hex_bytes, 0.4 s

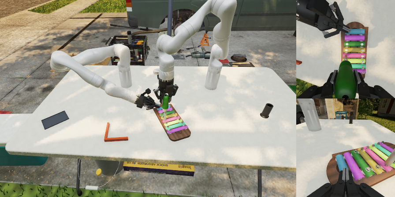R 30 746 857, 89 46 -1, -1 0 -100, 0. L 74 602 742, 0 100 0, 94 0 33, 36. Camera 790, -2 62 78, 100 3 0

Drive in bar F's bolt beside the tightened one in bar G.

800800800800800800FFF8007FD82C800800800B1C
